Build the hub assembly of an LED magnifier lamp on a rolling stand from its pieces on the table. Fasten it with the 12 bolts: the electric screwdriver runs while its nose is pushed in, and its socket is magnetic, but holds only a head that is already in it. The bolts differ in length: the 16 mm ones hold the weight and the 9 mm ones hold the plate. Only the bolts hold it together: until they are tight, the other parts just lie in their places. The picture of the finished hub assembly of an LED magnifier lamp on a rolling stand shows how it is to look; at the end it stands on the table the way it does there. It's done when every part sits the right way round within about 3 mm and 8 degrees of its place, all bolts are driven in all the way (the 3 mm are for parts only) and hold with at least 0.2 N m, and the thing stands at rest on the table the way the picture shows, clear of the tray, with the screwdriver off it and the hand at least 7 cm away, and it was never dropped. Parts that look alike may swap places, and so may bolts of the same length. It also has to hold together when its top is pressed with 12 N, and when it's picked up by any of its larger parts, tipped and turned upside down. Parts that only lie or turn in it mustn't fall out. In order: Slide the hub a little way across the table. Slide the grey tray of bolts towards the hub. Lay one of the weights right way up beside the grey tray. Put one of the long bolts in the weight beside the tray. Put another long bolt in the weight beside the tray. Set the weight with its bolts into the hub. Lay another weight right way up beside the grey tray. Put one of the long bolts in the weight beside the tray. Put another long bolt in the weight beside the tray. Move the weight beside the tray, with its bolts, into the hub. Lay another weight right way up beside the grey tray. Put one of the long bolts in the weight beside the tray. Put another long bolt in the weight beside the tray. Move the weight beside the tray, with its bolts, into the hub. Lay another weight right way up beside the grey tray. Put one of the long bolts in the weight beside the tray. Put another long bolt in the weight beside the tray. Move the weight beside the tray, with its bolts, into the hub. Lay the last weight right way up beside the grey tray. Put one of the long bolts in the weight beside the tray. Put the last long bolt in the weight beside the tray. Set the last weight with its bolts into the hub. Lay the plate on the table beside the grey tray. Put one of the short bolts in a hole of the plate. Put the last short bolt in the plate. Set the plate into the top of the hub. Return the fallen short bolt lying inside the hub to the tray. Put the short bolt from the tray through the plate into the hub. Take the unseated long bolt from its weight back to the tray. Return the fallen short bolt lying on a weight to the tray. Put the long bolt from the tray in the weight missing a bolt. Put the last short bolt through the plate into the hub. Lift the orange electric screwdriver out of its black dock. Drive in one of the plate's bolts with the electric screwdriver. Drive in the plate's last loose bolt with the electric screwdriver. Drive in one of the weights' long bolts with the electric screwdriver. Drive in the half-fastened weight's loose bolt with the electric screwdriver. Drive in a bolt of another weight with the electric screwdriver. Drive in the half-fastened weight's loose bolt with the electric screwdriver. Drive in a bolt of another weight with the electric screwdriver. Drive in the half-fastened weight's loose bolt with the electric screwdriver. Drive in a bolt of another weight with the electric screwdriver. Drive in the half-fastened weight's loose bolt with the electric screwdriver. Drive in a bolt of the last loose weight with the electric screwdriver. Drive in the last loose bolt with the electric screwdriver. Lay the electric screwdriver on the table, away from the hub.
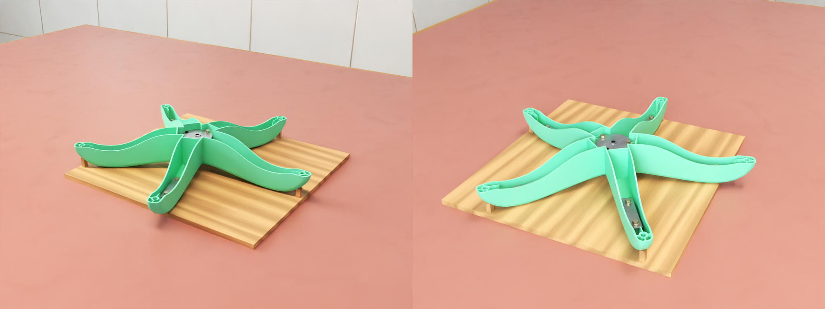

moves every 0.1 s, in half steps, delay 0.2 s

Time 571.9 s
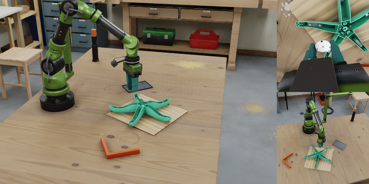C526 R492680626500600500555500417040e426581627

R510500564500464500500
R508500563500464500500
R507500565500464500500
R505500568500464500500
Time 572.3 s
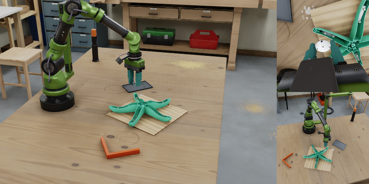C526 R494680638500600500574500433040e428581629

R503500567500464500500
R500498568500464500500
R500498568502464501500
R498500568502462501500
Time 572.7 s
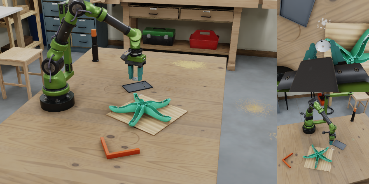C526 R495680655500600499591500459040e432583633

R497500570501462498500
R494502570501464498500
R493502572500464500500
R493504572500464500500
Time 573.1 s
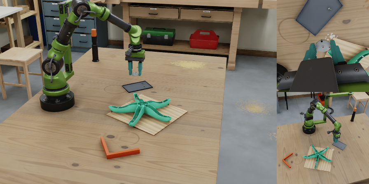C526 R495680668500600500599500483040e435584636

R491508571500464500500
R488516572500464500500
R487522573501464498500
R487538570503464499500
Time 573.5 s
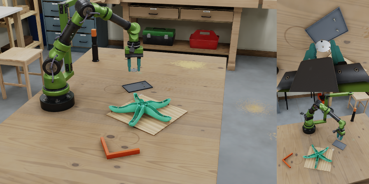C526 R492681686500600500599500515040e440588643

R485554569502466501500
R485566562500470500500
R487568552501474498500
R491562532501484498500
